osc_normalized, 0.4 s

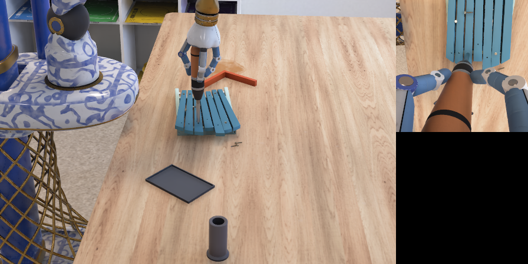R 407 -19 188, -12 4 -99, 91 -39 -13, 29, tips 0 -25 145, 18 11 144, -17 13 144. Base. Camera 531 -1639 903, -7 87 -48, 100 8 0

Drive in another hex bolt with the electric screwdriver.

[0.000, 0.000, 0.000, 0.000, 0.000, 0.000, 0.80, 0.000, 0.000, 0.000, 0.000, 0.000, 0.000, 0.000, 0.000, 0.000, 0.000, 0.000, 0.000]
